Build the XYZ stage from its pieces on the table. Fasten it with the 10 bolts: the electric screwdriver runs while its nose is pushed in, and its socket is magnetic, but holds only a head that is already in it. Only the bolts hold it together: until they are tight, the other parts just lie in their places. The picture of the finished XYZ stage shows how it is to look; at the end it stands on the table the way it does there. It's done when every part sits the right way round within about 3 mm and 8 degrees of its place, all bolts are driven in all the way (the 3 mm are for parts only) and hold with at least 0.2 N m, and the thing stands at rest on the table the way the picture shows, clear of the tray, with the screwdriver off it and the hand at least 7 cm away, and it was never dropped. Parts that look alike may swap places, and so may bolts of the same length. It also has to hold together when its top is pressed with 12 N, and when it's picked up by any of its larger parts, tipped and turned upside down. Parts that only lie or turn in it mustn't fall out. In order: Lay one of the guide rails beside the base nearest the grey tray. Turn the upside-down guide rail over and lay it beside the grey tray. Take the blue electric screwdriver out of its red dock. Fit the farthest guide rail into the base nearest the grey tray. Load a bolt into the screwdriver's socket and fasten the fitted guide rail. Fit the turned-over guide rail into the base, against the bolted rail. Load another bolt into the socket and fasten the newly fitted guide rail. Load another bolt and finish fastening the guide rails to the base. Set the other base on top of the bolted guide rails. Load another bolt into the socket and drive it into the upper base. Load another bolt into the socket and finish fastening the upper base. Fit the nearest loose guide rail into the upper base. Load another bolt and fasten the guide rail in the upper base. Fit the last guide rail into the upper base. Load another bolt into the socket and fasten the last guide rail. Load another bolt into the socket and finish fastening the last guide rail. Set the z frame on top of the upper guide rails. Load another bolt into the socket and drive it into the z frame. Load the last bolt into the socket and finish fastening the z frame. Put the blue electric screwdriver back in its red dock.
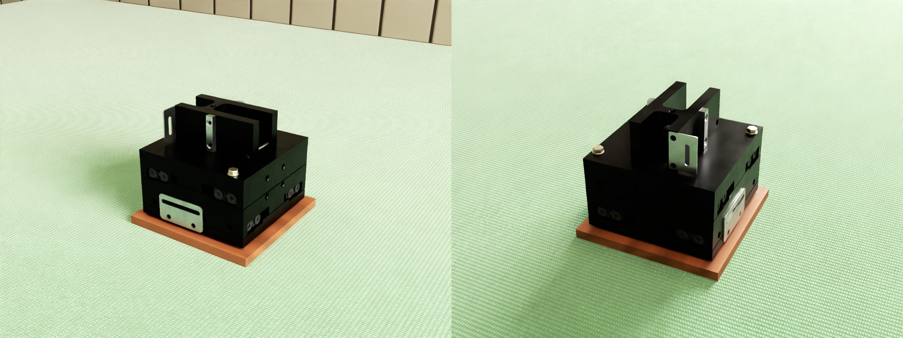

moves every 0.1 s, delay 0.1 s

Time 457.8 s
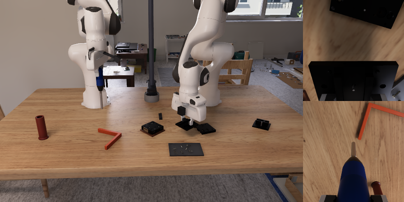C523 R439585534500600500486500401035e403499644 L541643523500600498561499421033e579505586

L447496513500497500500
L447497513500497500500
L448498512500497501500
L453500511500497501500
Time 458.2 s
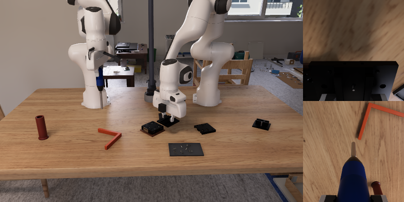C523 R439585534500600500486500401035e403499644 L518642528500600498566499424033e571507586

L462503510
L477508507500499500500
L490511503
L498508500
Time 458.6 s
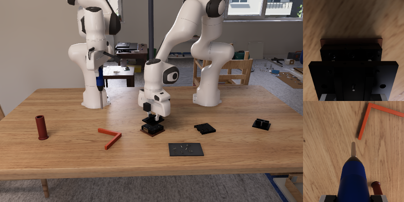C523 R439585534500600500486500401035e403499644 L502643532500600499568499427033e564510584

L500504499
hold
hold
L500499500
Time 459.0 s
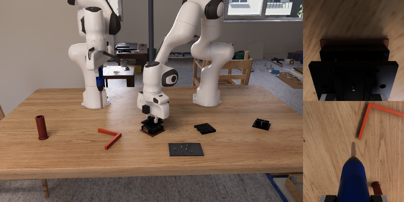C523 R439585534500600500486500401035e403499644 L501646532499600499568500427033e563512583

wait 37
L500497500
L500494500499500501500
L499491500498500503500
L500490500497500504500
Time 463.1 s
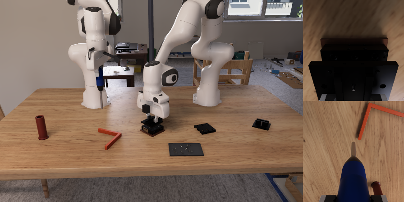C523 R439585534500600500486500401035e403499644 L501644532499600498568499427033e564511584

L500496499497500504500
L500503499497500503500
L500507500
L500505500
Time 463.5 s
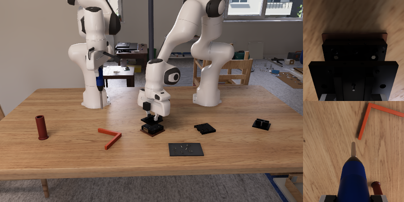C523 R439585534500600500486500401035e403499644 L501643532493600494568500427033e565510585

L500503500
hold
hold
hold
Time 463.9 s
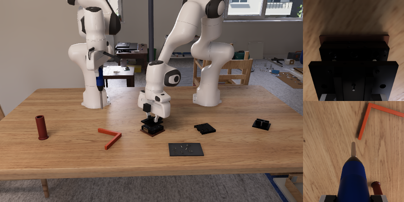C523 R439585534500600500486500401035e403499644 L501645532493600493568500427033e564511584

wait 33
L500501500
L500502500
L501504501
L502506501500499500500
L502507500
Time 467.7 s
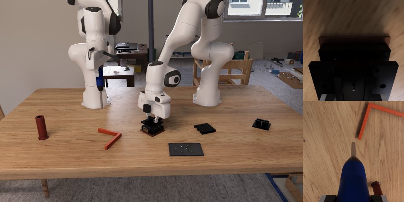C523 R439585534500600500486500401035e403499644 L501646532493600493568500427033e564511583

L502506499
L501504500
hold
hold
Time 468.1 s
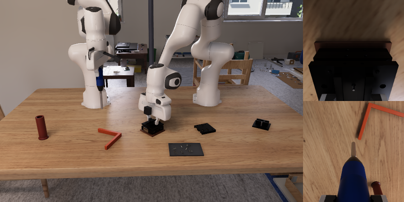C523 R439585534500600500486500401035e403499644 L502649532493600493569500427033e563513582

L500500500
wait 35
L500500500
L500501500
hold
L500501500
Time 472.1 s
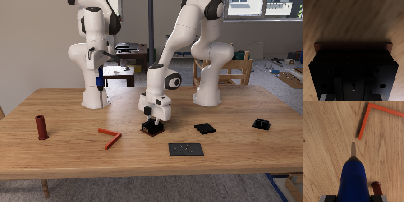C523 R439585534500600500486500401035e403499644 L502649532493600493569500427033e562513582

L500501500
L500502500
L500501499
hold
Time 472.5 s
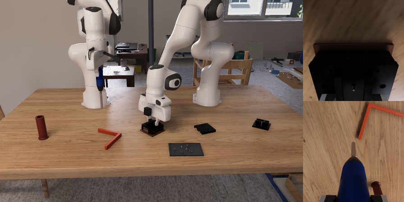C523 R439585534500600500486500401035e403499644 L502650532493600493569500427033e562513581

L501500500
L501501501
L500501501
L499501501
hold
L499501500
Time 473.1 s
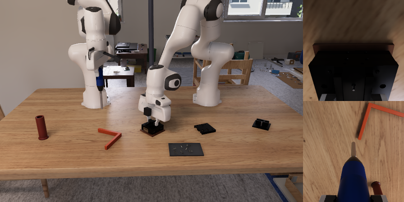C523 R439585534500600500486500401035e403499644 L502650532493600493569500427033e562513581

L500501500
hold
L501502500
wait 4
L501501500
hold
hold
hold
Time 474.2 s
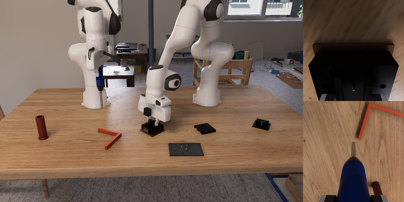C523 R439585534500600500486500401035e403499644 L502650532493600493569500427033e562514581

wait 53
L500501501500500500514
L500501501500500500511
hold
hold
L500499499
L500496500
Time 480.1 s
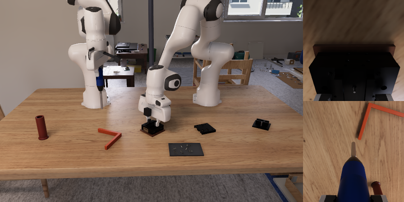C523 R439585534500600500486500401035e403499644 L502650533494600493569500427044e562514581

L500493500
L500488500499499500500
L503486498500496500467
L507488493501490499500
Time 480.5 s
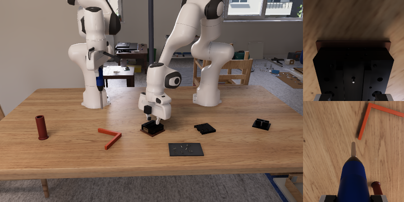C523 R439585534500600500486500401035e403499644 L502647532493600492570499428044e563512583

L514493486502481498500
L518497481502473499500
L521500478502468499500
L521502477503466499500
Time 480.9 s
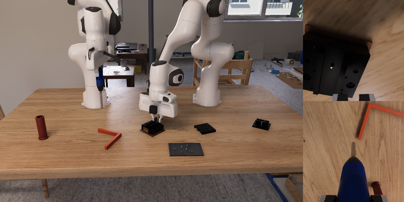C523 R439585534500600500486500401035e403499644 L508644526497600494589500454011e565510585

L521502476502466499500
L523502474501466499500
L523502474501466500500
L523503474501466500500
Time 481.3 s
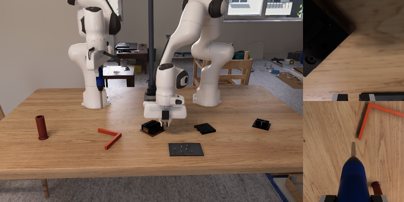C523 R439585534500600500486500401035e403499644 L518645515500600496600500505011e565511582

L522503475501466500500
L521503475500466500500
L522502476500466500500
L522501475500466500500
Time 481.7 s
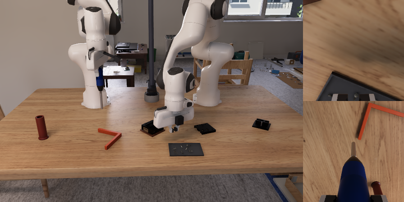C523 R439585534500600500486500401035e403499644 L527646504501600498584500554011e565514579

L523501475500466500500
L523501476500466500500
L522501476499467500500
L522502475499467500500
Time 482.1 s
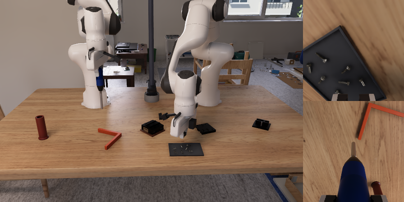C523 R439585534500600500486500401035e403499644 L537647494501600499545500589011e564517576

L520504476500469501500
L515509481500475501500
L510513488500483500500
L504515494500492500500
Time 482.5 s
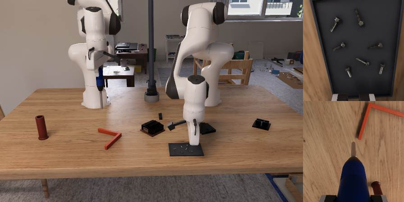C523 R439585534500600500486500401035e403499644 L545649485500600500504500600011e563521571

L501512498
L500507500
hold
hold
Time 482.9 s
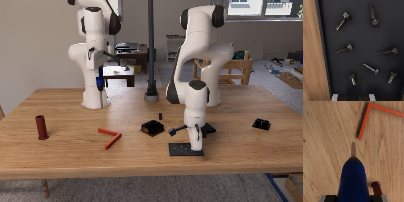C523 R439585534500600500486500401035e403499644 L545654484500600500500500600011e562525568

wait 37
L500501500
L500503500
L499504500500499500500
L499505500
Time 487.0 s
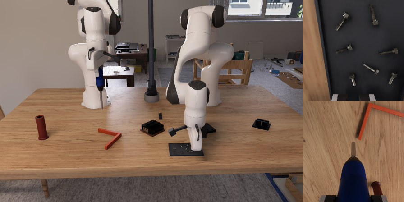C523 R439585534500600500486500401035e403499644 L545654484500600500500500600011e562525568

L499506501500499500500
L500506501500499500500
L500505500500499500500
L500505500500499500500
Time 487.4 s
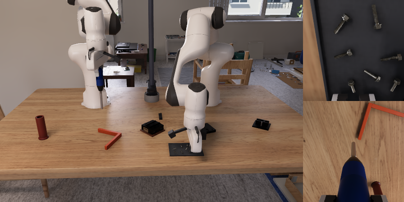C523 R439585534500600500486500401035e403499644 L545657484500600500499500600011e562526567

L500504500500499500500
L500503500
L500502500
L501502500
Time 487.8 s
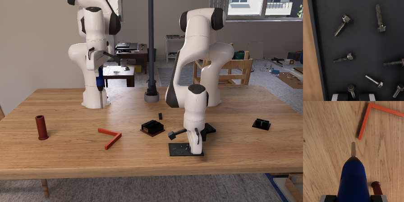C523 R439585534500600500486500401035e403499644 L545658484500600500498500600011e561527567

hold
L500501500
L499501500
L500501500
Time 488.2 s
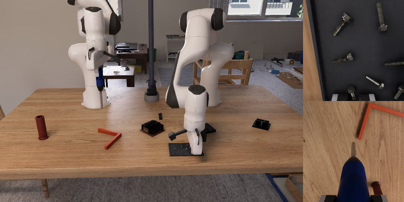C523 R439585534500600500486500401035e403499644 L545659484500600500498500600011e561528566

hold
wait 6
L500500500500500500497
hold
hold
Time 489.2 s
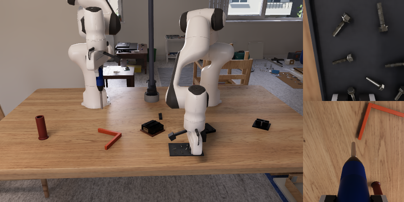C523 R439585534500600500486500401035e403499644 L545659484500600500498500600007e561528566

L500500500500500500497
hold
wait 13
R501499500
R509498500 L500497500
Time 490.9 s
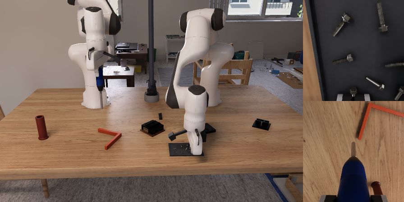C523 R439585534500600500486500401035e403499644 L545659484500600500498500600002e561528566

R519496500 L499493500
R533494499 L497486503499500503500
R545492499 L495482508499500507500
R552491501 L491481518500499516500
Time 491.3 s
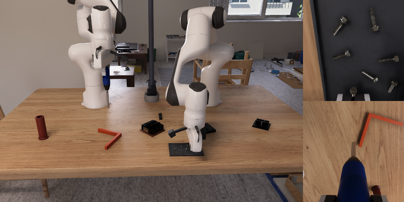C523 R449584534500600501486501401035e404498641 L545655485497600499497501600002e562526568

R554490501499499499500 L485482530501500526500
R555490500 L482482537500500532500
R555491500 L481481540499500534500e543482509
R554491500500500499500 L480481542500500535500
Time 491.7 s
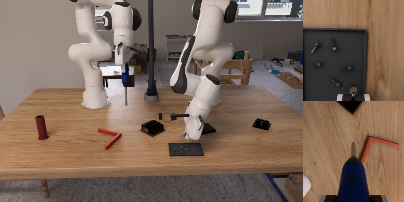C523 R472580534500600500487500401035e409496633 L538647498460592498497501600002e577516571

R553490500 L480481542500500536500
R553490500 L479481541500500537500
R553490500 L479481540501500537500
R554491499 L481481540501501537500
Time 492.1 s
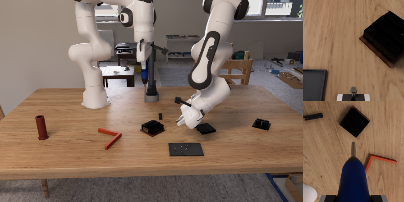C523 R495576535500600500486500401035e416495622 L530639516421561496497501600002e590511576

R554492499500500498500 L483480540500501536500
R548495501 L485483535500500532500
R539498501 L488486528500500526500
R524505500 L493492517500500516500
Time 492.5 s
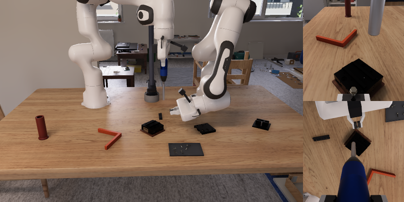C523 R517574535501600500486500401035e424496610 L522632532402518496496501600002e599513574

R511511500 L497496507500501508500
R503511500
R500508501
hold
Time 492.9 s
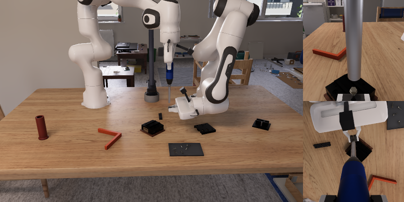C523 R522578535502600500486500401035e427497605 L521630535400508497497501600002e602516571

hold
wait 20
R500500500
R500501500
R500503499
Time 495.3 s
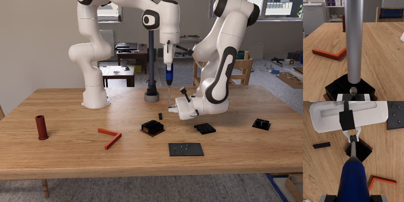C523 R522579535502600500486500401035e427497605 L521631535400508497497501600002e603516571

R500504499
R500505500
R501504501
R501503501
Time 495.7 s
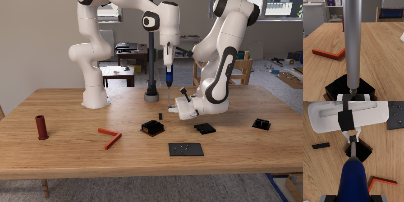C523 R521581535502600500486500401035e428498605 L521631535400508497497501600002e603516571

R500502500
R499502500
hold
R499501500
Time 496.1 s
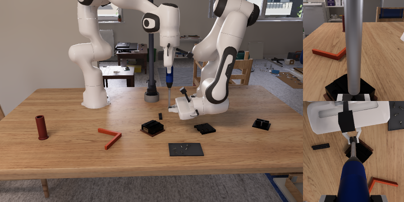C523 R522582535502600500486500401035e428498605 L521631535400508497497501600002e603516571

hold
R499501499
R500501499
R501501499
hold
